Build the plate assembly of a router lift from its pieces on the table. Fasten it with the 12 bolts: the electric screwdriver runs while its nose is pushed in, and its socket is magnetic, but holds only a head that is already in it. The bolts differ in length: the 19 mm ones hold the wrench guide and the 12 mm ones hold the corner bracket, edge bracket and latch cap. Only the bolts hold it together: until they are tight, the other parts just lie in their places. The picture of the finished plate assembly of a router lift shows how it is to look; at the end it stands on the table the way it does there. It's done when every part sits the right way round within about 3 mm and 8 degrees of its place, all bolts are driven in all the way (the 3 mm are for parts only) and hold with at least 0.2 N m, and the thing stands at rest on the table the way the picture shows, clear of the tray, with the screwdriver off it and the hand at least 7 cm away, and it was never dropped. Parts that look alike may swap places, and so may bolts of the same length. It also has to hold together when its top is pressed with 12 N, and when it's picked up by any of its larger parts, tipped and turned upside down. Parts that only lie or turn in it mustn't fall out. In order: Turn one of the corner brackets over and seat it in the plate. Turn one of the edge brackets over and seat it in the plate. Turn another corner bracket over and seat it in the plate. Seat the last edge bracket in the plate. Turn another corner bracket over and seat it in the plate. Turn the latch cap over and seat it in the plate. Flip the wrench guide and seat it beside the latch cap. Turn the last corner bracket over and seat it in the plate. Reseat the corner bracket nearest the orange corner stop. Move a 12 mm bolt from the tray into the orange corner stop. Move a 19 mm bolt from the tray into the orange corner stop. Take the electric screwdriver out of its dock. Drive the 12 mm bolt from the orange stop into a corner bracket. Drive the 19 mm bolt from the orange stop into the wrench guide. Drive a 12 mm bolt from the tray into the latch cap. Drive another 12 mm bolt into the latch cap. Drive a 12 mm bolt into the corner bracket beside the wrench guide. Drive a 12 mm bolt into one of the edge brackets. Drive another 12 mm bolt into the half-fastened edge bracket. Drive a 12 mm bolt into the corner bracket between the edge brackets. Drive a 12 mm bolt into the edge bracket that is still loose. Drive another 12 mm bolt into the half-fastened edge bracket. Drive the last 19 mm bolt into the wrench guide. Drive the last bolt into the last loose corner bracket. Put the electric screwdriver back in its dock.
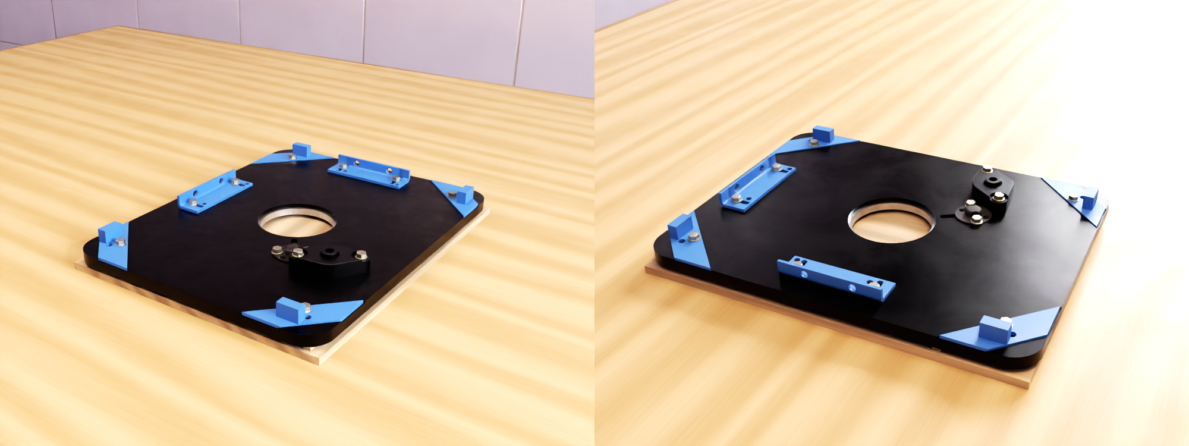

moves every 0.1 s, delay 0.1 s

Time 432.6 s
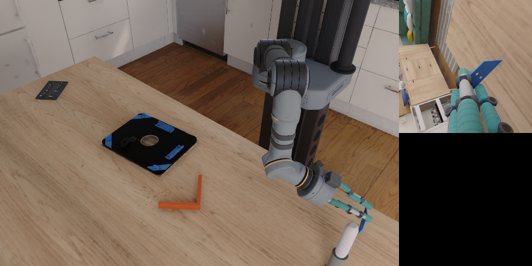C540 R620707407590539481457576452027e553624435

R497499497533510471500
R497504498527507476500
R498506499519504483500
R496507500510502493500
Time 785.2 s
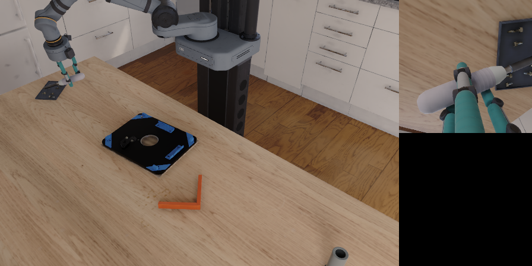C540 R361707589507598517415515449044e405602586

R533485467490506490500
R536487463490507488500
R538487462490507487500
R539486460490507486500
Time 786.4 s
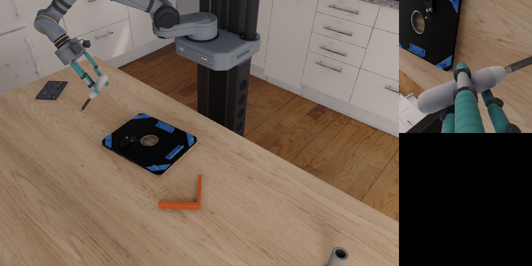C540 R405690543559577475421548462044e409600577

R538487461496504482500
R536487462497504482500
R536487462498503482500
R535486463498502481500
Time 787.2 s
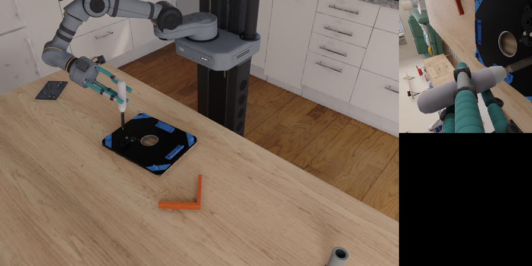C540 R437679510587534465454581463044e410614557

R508505491499501496500
R503506497500500498500
R500504500
hold
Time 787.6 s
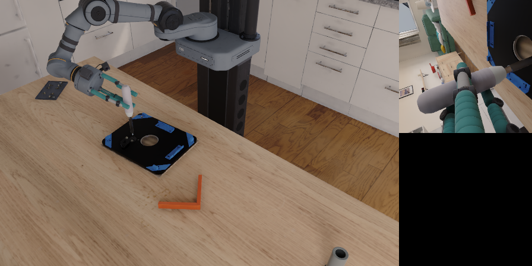C540 R441681507589528464459583463044e410618555

hold
hold
hold
hold
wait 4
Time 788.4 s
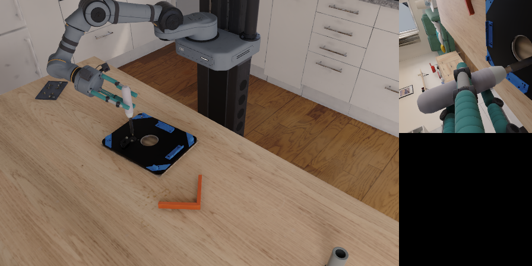C540 R440682507589529464458583463044e410618555

hold
hold
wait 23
R501501500
R501502500
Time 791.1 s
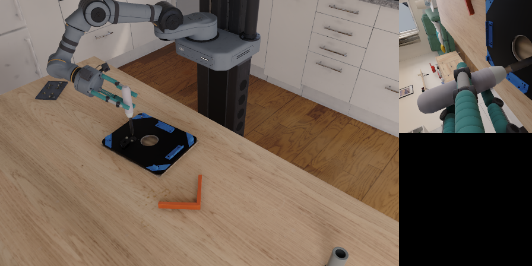C540 R440682507589529464458583463044e410618555

R501503500
R500503500
R500502500
R500501500
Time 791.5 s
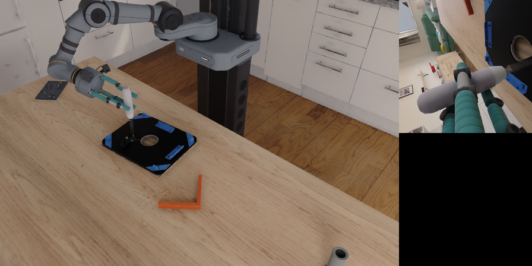C540 R441683506589528464459583463044e410619554

R500501500
R500501500
R500501500
R500501501
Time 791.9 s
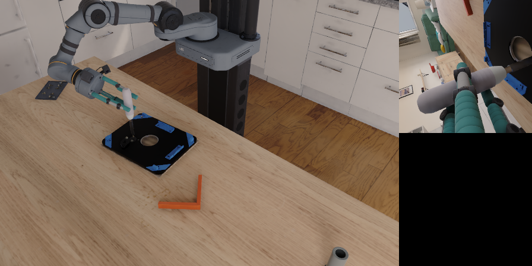C540 R441684506589529464459583463044e410620554

R500501501
R500502501
R500502501
R500502500
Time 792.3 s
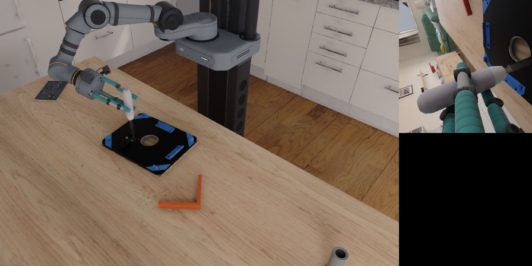C540 R441685507589528464458583463044e409620554

R500502500
R500502500
R500503500
R500499500
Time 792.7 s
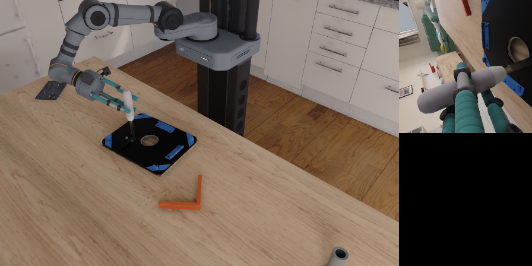C540 R441685506589528464459583463044e409621554

R500499500
hold
hold
hold
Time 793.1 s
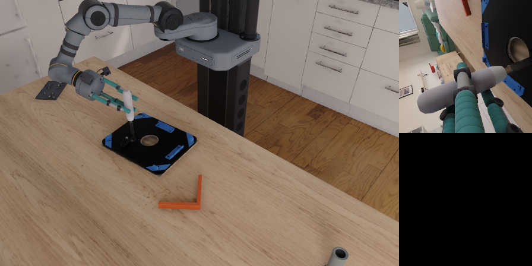C540 R441685506589528464459583463044e409621554

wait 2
R500500501
R500502501
R499504501
R499506500
R500506500
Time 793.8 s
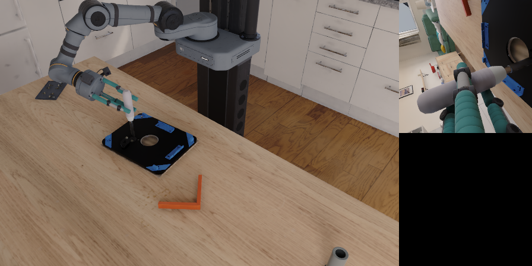C540 R441686507589528464459583463044e409622554

hold
hold
R500505500
hold
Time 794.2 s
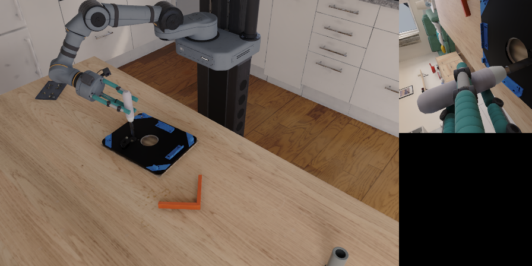C540 R441686506589528464459583463044e409622554

R500505501
hold
R500506500
hold
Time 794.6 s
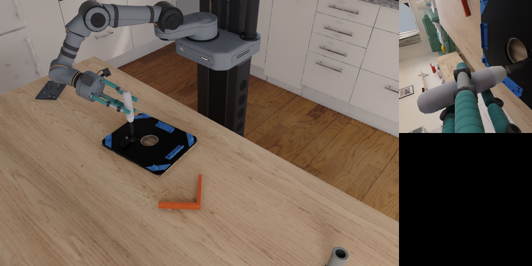C540 R440687506589528464459583463044e409623554

hold
hold
R501506501
hold
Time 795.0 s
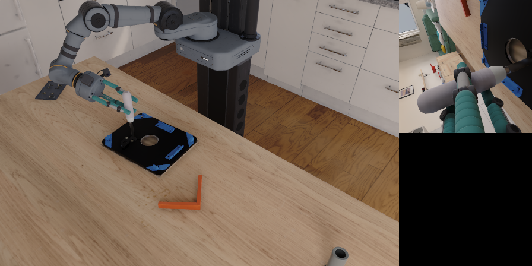C540 R441687506589528464459583463044e409623554

hold
R500506500
hold
hold
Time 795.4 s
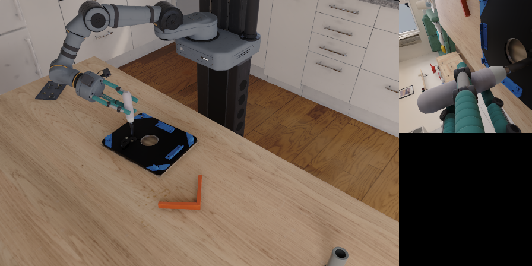C540 R441687506589528464459583463044e409623554

hold
hold
R501506500
hold
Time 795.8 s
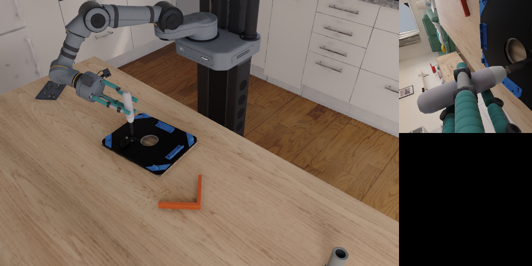C540 R441687506589528464459583463044e409623554

hold
R500506500
hold
hold
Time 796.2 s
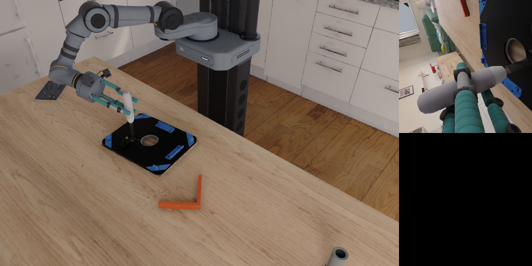C540 R441687506589528464459583463044e409623554

hold
R500506501
hold
hold
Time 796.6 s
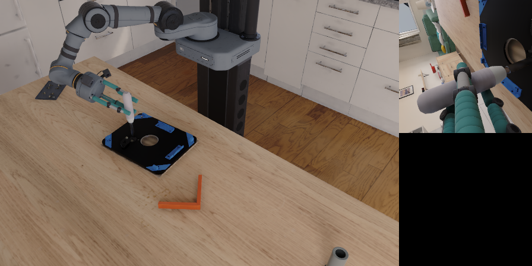C540 R441687507589528464459583462044e409624554

R500506500
hold
hold
hold
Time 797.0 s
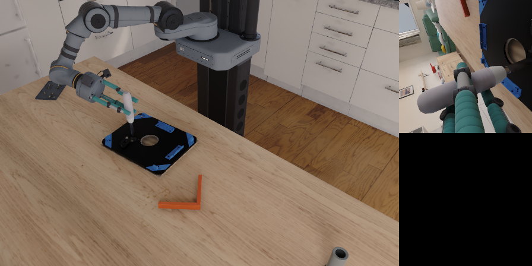C540 R441687506589528464459583463044e409624554

hold
hold
hold
hold
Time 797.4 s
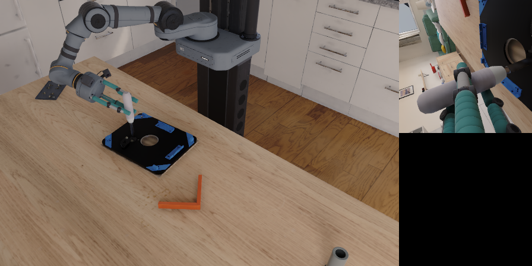C540 R441687506589528464459583463044e409624554

hold
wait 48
R501504501
R501501501
R501497501
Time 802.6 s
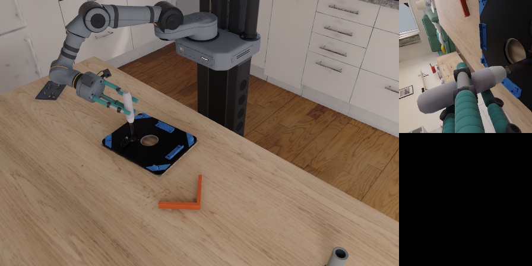C540 R441687507589528464459583463044e409623554

R499492503501500502500
R495488508501500504500
R486486517501500507500
R478487525501499511500
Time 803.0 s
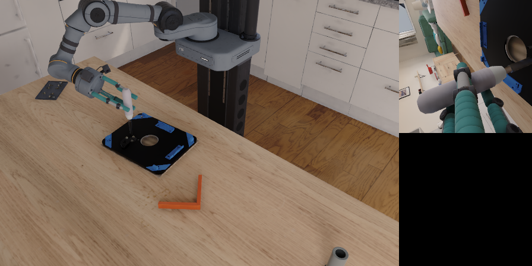C540 R438683510587534464454581464044e409615557

R472492531501499514500
R469497536502499516500
R467500540502498517500
R465501541503497518500
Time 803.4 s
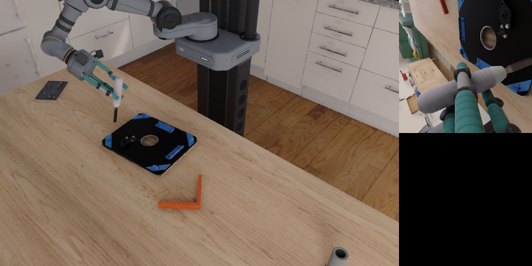C540 R427681523579551466439571465044e410606566

R465502540504497518500
R464502539505496518500
R463502539505496517500
R463501538505496517500
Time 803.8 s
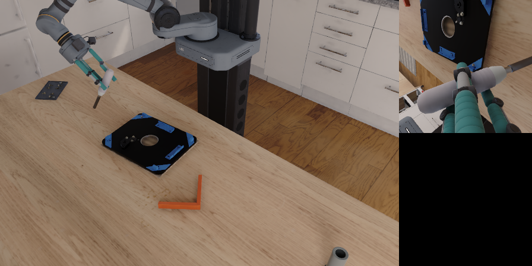C540 R410682542561575474422552466044e412595578

R463501539506496516500
R464501540507495516500
R465501540508494516500
R466501540508494515500
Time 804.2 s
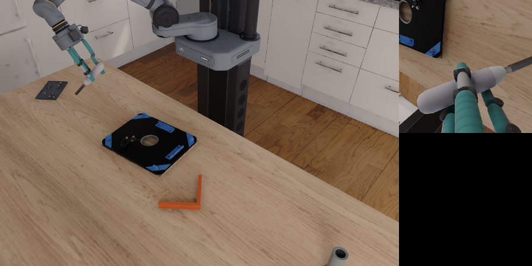C540 R394682560543589486414536464044e414591584

R466503539509495514500
R465506539509495514500
R467513536509495513500
R470521533509495511500
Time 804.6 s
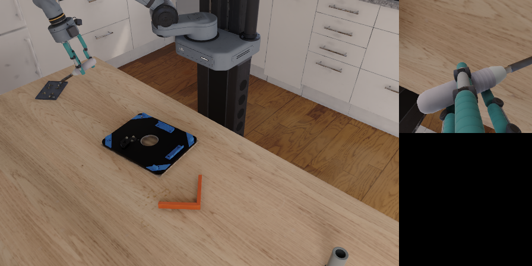C540 R380685576525597500411523461044e414590588

R473529530509495510500
R474534528508495509500
R478536526507496508500
R481534523506497507500
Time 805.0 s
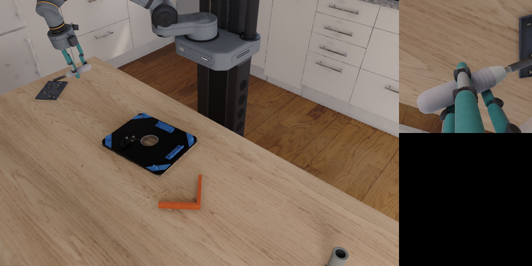C540 R369699589513598514411517458044e409595589

R485530517505497506500
R490523511504498504500
R495516505
R498509502
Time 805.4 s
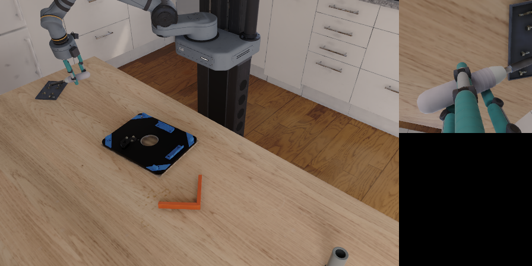C540 R364710595507598520411515456044e405601589

R499504500
R500501500
hold
hold
hold
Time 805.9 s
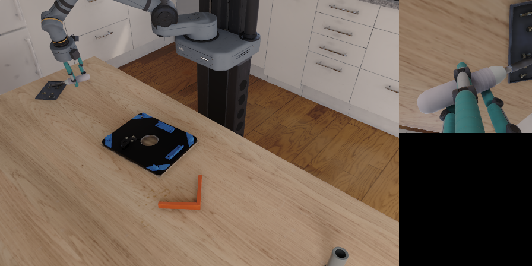C540 R364711595507598519411515456044e404602589

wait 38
R499499500
R496499501500499498500
R494499502500499497500
R494501501
R496503500
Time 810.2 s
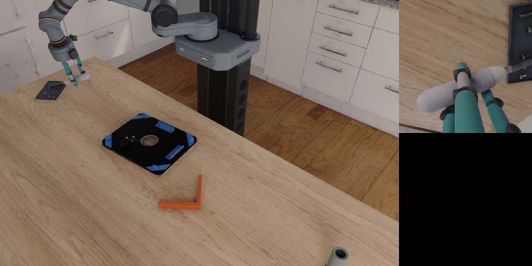C540 R362711595510598520412518456044e402605589

R498503500
R500502500
hold
R501500500
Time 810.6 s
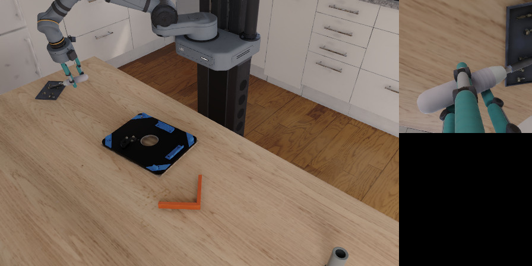C540 R361713595509598520412517456044e402606589

R500500500500500499500
hold
hold
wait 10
R500499502500498499500
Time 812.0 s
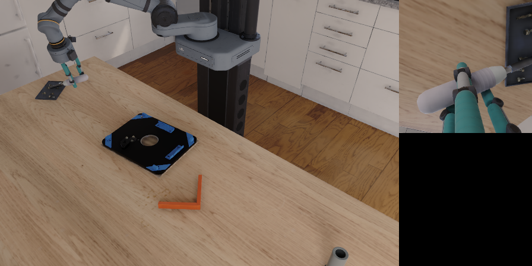C540 R361713595509598520412517456044e402606589

R500497505500495499500
R498496507500495499500
R497497505500497500500
R496499501500499501500
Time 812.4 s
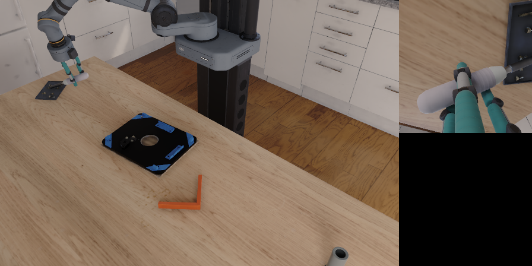C540 R361712598509598520415518450044e402606590

R496501499500500502500
R496501500500500502500
R496501501500500502500
R495501501
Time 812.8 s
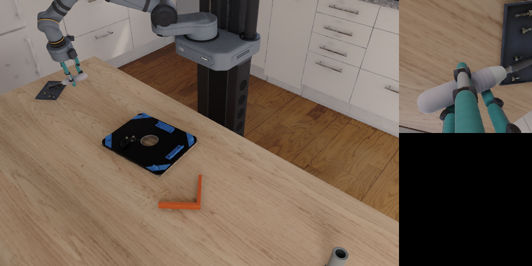C540 R359713598506598520415516450044e402606590

R495501500500500501500
R496500500500500501500
R496499500
R497499500500500501500
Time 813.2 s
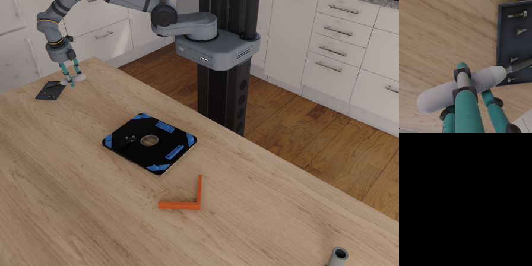C540 R357713598505598520414515450044e401607590

R498500500
R500501499
R500501500
R500501500
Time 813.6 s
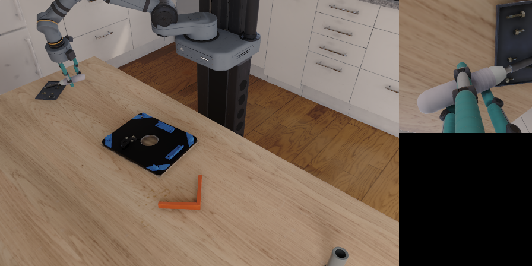C540 R357714598505598520414515450044e401607590

hold
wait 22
R501500500
R502499500
R503499499
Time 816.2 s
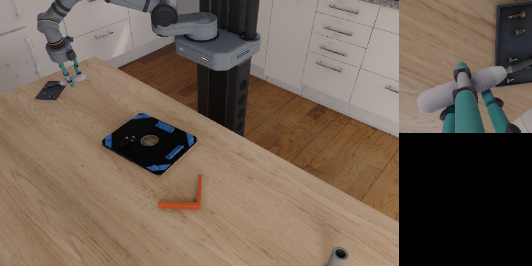C540 R357714598504598520414514450044e401607590

R503498499
R503499496500503500500
R503499494500505500500
hold
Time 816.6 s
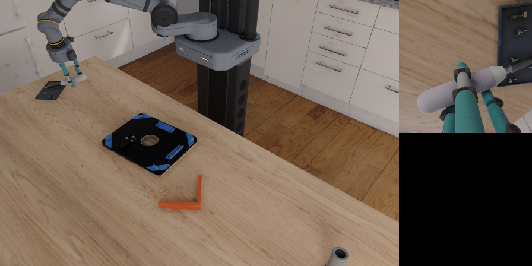C540 R358713597505598520413515453044e401607590

hold
hold
hold
hold
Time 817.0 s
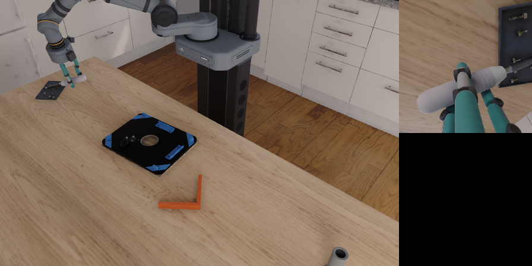C540 R358713596506598520412515454044e401607589

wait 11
R499498500
R499497500500501500500
R497498500
R496499500
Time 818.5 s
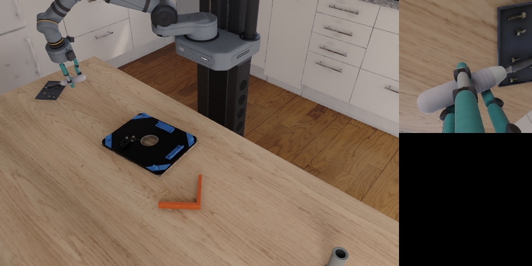C540 R358713596506598520412515455044e401607589

R496499500
R496499500
R498500501
R498501501
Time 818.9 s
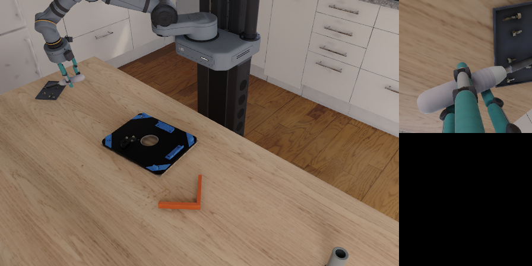C540 R357713596506598520412515455044e401608589

R499502500
R499502500
hold
hold
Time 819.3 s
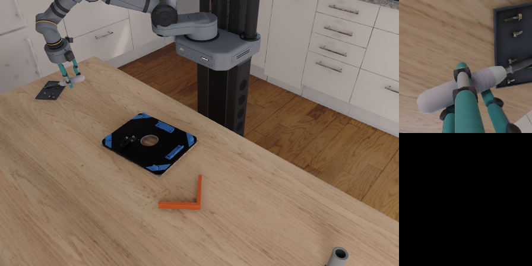C540 R357714596506598520412515455044e401608589

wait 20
R501500501
R502499501
R504499500
R504499498500501500500
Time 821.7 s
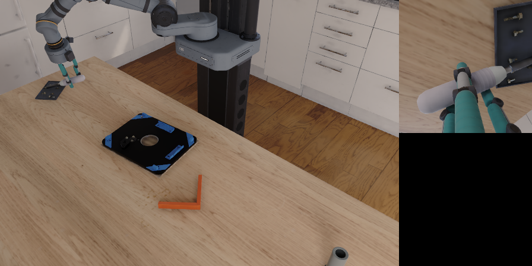C540 R357713596506598520412515455044e401608589

R502499495500503500500
R501499493500505500500
R500499495
R500499498
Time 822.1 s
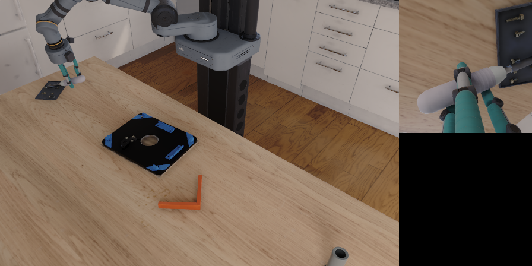C540 R358714594507598520410515459044e401608588

hold
hold
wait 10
R500499501
R500498505500497500500
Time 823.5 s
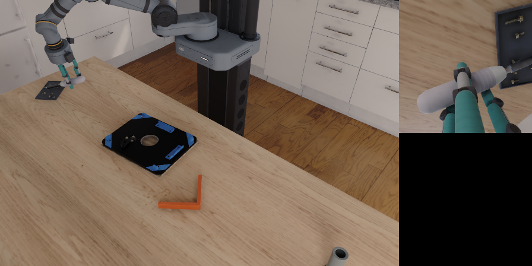C540 R358713594507598520410515459044e401608588

R499497508500495500500
R498498506
R497499502500499500500
R496499499
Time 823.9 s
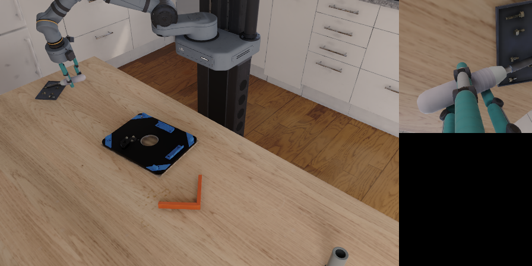C540 R357713596506598520412515455044e401608590

R497499499
R499500500
R499501500
R499501500
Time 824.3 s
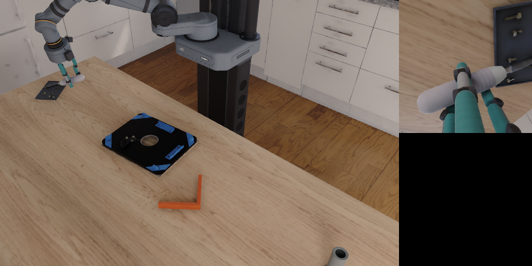C540 R357713596506598520412515455044e401608590

R499502500
hold
hold
hold
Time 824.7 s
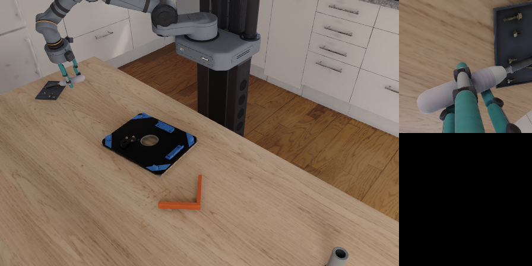C540 R357714596506598520412515455044e401608589

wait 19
R501500500
R502500500
R504499500
R505499498
R503499495500504500500
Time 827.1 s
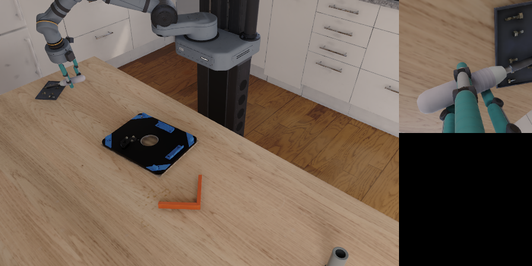C540 R358714596506598520412515455044e401607589

R501499492500506500500
hold
hold
hold
